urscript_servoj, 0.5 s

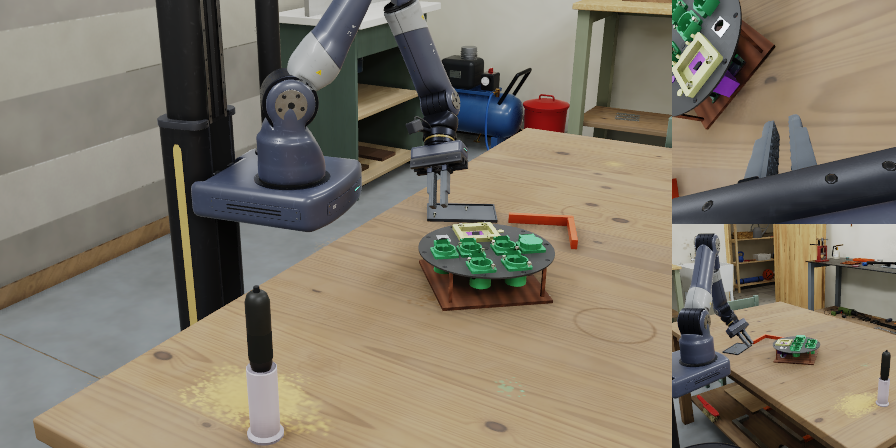R joints -31 41 116 -56 52 -7, 380 23 68, 19 -64 -74, -97 0 -25, 13. Torso joints 467. Base. Camera 809 -1482 652, -37 85 -38, 92 39 -2
servoj([-0.5426, 0.7220, 2.0170, -0.9700, 0.9029, -0.1213])
rq_move(224)
set_torso([0.467])
set_base([0.000, 0.000, 0.0000])

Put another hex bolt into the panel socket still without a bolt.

servoj([-0.8296, 1.0117, 1.7461, -0.7533, 1.2743, -0.4037])
set_base([0.000, 0.000, 0.0002])
